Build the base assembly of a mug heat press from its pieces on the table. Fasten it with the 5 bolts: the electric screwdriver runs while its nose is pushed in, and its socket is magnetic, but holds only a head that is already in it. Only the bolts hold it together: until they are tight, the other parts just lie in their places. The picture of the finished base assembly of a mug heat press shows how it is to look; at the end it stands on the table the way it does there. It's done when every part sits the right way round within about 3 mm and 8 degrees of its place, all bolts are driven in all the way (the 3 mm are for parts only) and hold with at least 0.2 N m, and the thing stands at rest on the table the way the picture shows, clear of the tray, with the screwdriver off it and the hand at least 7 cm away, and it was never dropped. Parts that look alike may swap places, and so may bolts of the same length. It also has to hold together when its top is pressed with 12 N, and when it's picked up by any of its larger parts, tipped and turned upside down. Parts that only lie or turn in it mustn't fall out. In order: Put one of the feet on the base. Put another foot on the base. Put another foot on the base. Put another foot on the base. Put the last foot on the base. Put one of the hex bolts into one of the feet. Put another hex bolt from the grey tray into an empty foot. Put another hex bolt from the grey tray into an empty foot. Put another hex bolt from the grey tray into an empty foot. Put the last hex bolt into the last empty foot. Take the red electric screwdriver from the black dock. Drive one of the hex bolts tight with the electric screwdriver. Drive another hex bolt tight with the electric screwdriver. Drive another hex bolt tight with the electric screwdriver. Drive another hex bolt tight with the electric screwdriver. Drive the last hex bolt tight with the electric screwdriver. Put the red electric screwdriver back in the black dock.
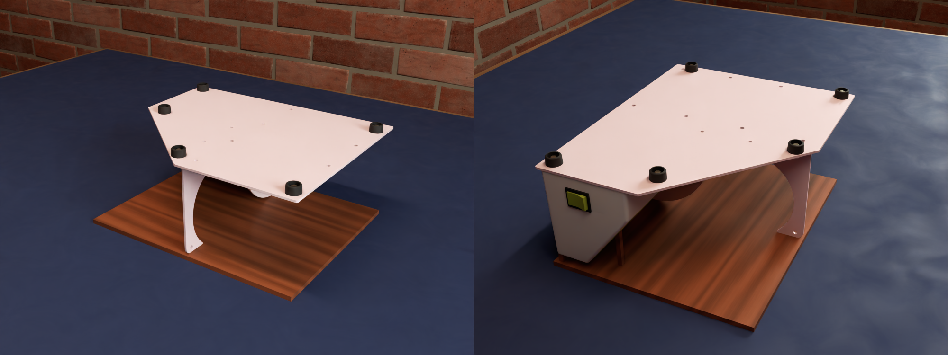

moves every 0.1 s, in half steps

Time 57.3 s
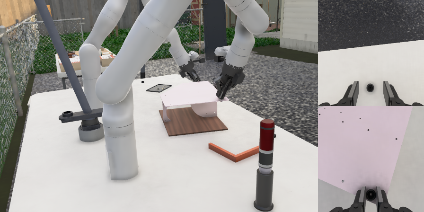C519 R555589542477586545588499548015e529472462 L548611651551586509518500402040e474471645

hold
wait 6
R500504500
R500510500
R500512500
hold
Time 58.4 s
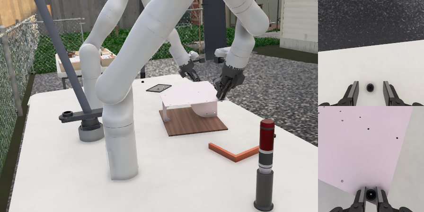C519 R555590541476586545588499548015e530473462 L548611651551586509518500402040e474471645

R500506500
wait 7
R500506500500500500516
hold
hold
hold
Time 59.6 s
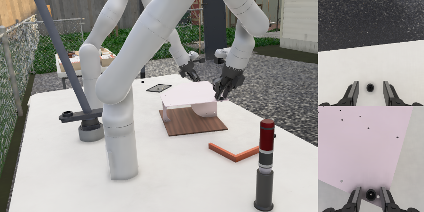C519 R555590541476586545588499548032e530473461 L548611651551586509518500402040e474471645

R500498500
R500492500
R500484500
R502472501
R502466501
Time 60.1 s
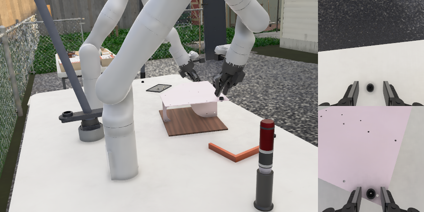C519 R555586541477586546588499548032e528471461 L548611651551586509518500402040e474471645

R499470502
R499480502
hold
hold
hold
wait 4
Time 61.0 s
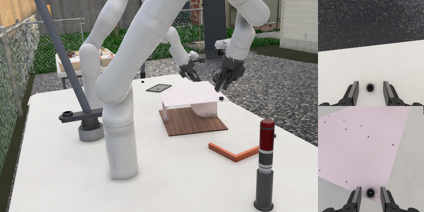C519 R555582542476586545588499548032e526470461 L548611651551586509518500402040e474471645

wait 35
L500504500
L499512502
L497522501
L497528501
L498530499
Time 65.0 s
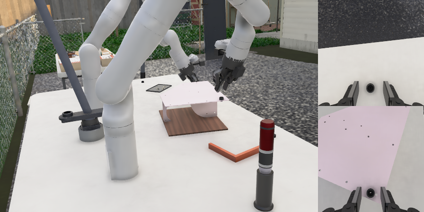C519 R555582542477586545588499548032e526470461 L548616651551586509518500402040e477473648

L497534503
L500528500
L500522500
L501512503
L498510499
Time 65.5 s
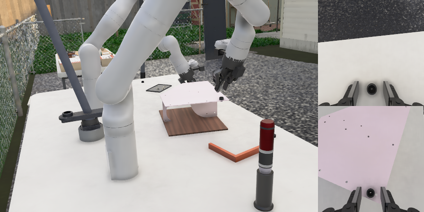C519 R555582542477586545588499548032e526470461 L548622652551586509518500402040e482478652

hold
hold
hold
L502500501500500500460
hold
hold
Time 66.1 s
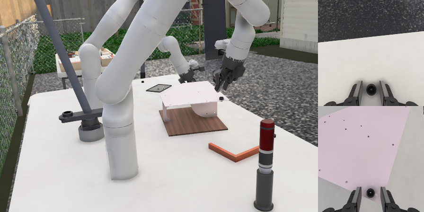C519 R555582542477586545588499548032e526470461 L548623651551586509518500402017e482479652

hold
L499500502
hold
hold
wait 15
R501498498500502500508 L500498500
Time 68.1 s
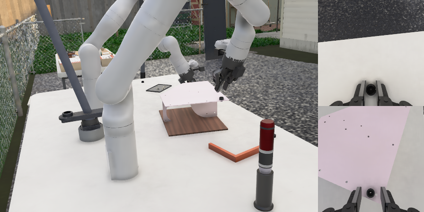C519 R555582542477586545588499548032e526470461 L548623652551586509518500402016e482479653

R507496494500504500500 L501494498
R517494490500508500500 L499484497
R532492485501514503500 L498470495
R542490480503518503500 L497454490500502500500
R554496472503524503500 L498440482500504500500
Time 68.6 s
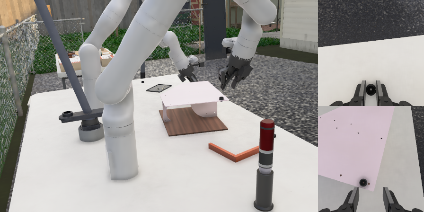C519 R563580538481585549593500537040e526470459 L547615650551585509517500402016e478474649

R564502469503528503500 L499430476498506499500
R567512466504528501500 L498422462496510499500
R565520466502528501500 L496418451496514500500
R565528466500528500500 L493418441497514501500
R563534465500528500500 L492424439497514501500
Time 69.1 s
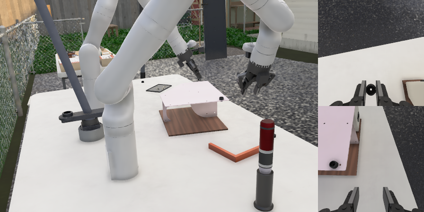C519 R581585529493584554599501511040e529473454 L546594638552585501507497400016e461461636

R561540466501528498500 L493430431500516500500
R559542470499526497500 L493438426502516501500
R554550472497524497500 L492452424502516501500
R551554475497522497500 L491472425502514501500
R539560477499520497500 L495494431504512501500
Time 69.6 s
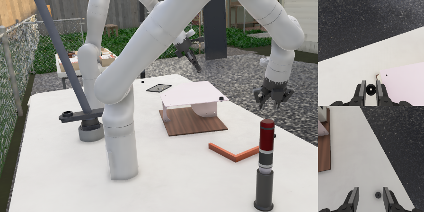C519 R596598521506585553599500489040e536479452 L543581618552585494493498400016e448455624

R531560482499516497500 L499510444504510501500
R520552488499510497500 L502524462504506501500
R512542492 L505528476
R506530496498502499500 L506526490
R503518499 L506516496
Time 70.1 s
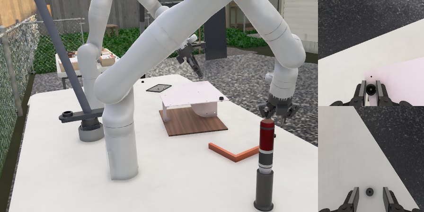C519 R600610518510585552598499483040e542486450 L544587611551586494489500401016e453457618

R499506504
hold
hold
hold
hold
R500500500 L500500500
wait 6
L504502500
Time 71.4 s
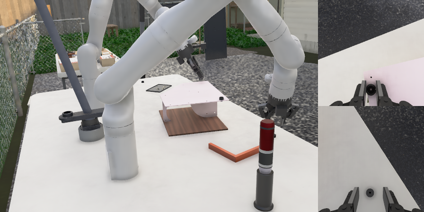C519 R600610518510585551598498483040e543487450 L544587611551586494489500401016e454458618

L512504498
L518506498
L523508496
L519508497
L512506498
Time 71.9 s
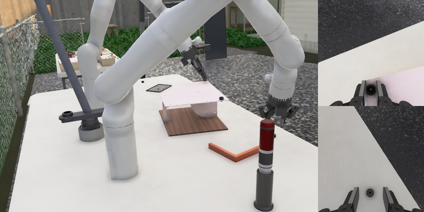C519 R600610518510585551598498483040e543487450 L549589610551586494489500401016e458460618

L504504500
hold
hold
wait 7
L500504500
L500510500
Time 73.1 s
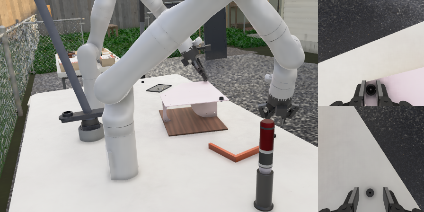C519 R600610518510585551598498483040e543487450 L550590610551586494489500401016e459460618

L500512500
hold
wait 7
L500504500500500500516
hold
hold
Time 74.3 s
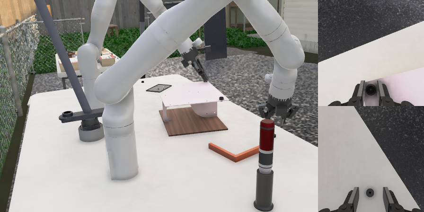C519 R600610518510585551598498483040e543487450 L549591610551586494489500401030e460460618

hold
hold
L500494500
L500486500
L503476499
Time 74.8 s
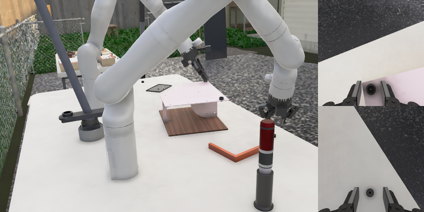C519 R600610518510585551598498483040e543487450 L549590610551586494489500401032e459460618

L502468501
L502468501
L500476500
L498488499
hold
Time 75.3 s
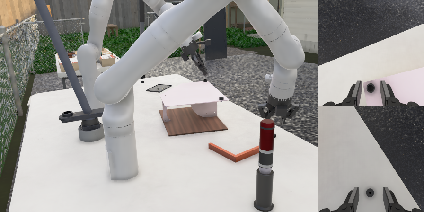C519 R600610518510585551598498483040e543487450 L550584610551586494489500401032e454458617

hold
hold
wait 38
R500502500
R500506500
R500512500
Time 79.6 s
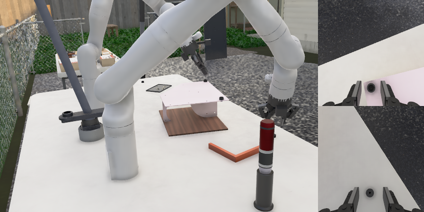C519 R600611518510585551598498483040e543487450 L550583610551586494489500401032e454458617

R498520499
R498526499
R497532501
R497534501
R498528499
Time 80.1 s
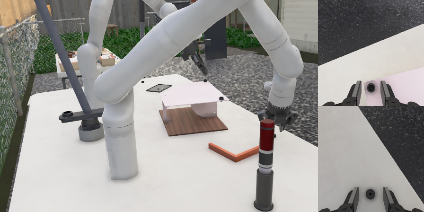C519 R599618518510585551598499483040e547491449 L550583610551586494489500401032e454458617

R501520498
R503512499
hold
R500502500
R500500500500500500460
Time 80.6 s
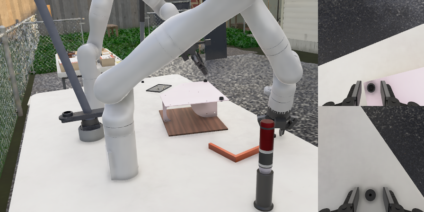C519 R599621518510585551598498483040e548494449 L550583610551586494489500401032e454458617

hold
hold
hold
hold
hold
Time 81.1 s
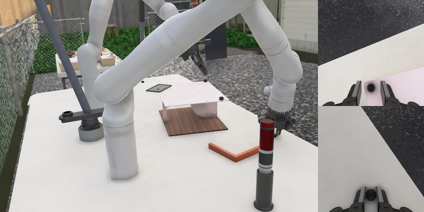C519 R599621518510585551598499483016e548494449 L550583610551586494489500401032e454458617

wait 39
R500498500 L501498498
R500490500 L501496496499498497500
R500480500502502501500 L505492493499496491500
R499468502501504503500 L507486488501494487500
R496460505502506507500 L509480482500494483500
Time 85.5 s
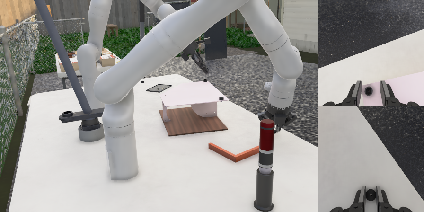C519 R599616518510585552598500480016e546491449 L551581608557582496492500400032e453458615

R496450511504510512500 L511474478499492480500
R493448517507514520500 L513472479498490478500
R492448520507518524500 L513468473497490475500
R491448522509520527500 L511472477497490475500
R493448523509522527500 L512470475497494475500
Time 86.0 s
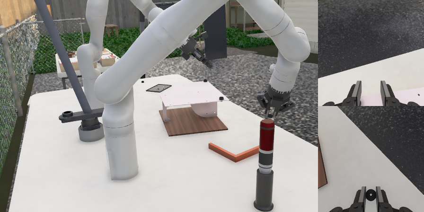C519 R598602523502583556592521466016e542486452 L554574602573568499500498400032e447457608

R493450523510522528500 L513470477494494476500
R491450522510522528500 L512470475493496476500
R491452522510522530500 L512470475493496476500
R492454525510520530500 L514470475493496476500e512504498
R492456525510518530500 L513472477492498477500
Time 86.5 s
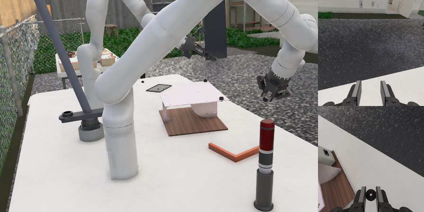C519 R596589529493577564574547452016e541484455 L558565595586550498503491400032e447457606

R492454525510518530500 L513474479490500477500
R490454524510520530500 L511474477488500476500
R490456526510518530500 L512472475488502476500
R492454527512518530500 L512472475487502478500
R491454529511516532500 L511472477487502478500
